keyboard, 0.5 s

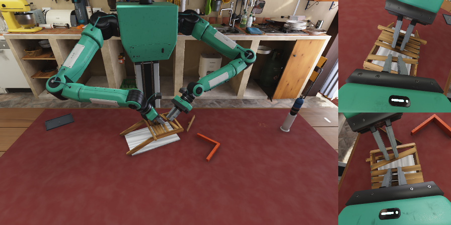R -38 601 733, 54 80 26, 43 0 -90, 17. L 9 601 759, -65 59 -47, -58 0 81, 17. Base. Camera 700, 0 60 80, 100 -1 0

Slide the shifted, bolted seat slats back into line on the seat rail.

R> x8 L> x17
